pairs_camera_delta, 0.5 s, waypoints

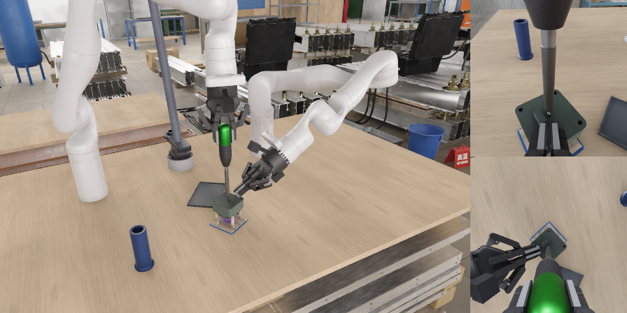R -28 -58 891, 4 91 41, -98 11 -16, 32. L 21 91 979, -75 65 -5, -38 -38 84, 4. Camera 605, -3 -90 -43

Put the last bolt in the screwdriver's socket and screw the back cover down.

R: position x=-1 y=+4 z=+1 grip=-32 | L: position x=-1 y=+7 z=+3 rotation rx=+0.0 ry=+0.0 rz=-0.1 grip=+3
